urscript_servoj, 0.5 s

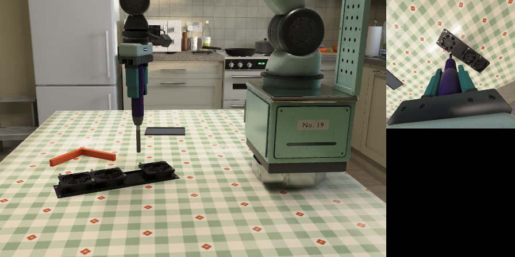R joints -1 25 -1 120 1 35 24, 405 -32 226, 0 0 -100, 42 91 0, 37. Camera 362 1009 400, -10 -96 -25, -100 10 1
servoj([-0.0156, 0.4418, -0.0246, 2.0949, 0.0184, 0.6080, 0.4163])
rq_move(154)

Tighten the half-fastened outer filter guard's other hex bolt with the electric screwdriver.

servoj([-0.0145, 0.4607, -0.0240, 2.1068, 0.0198, 0.5772, 0.4148])
rq_move(181)
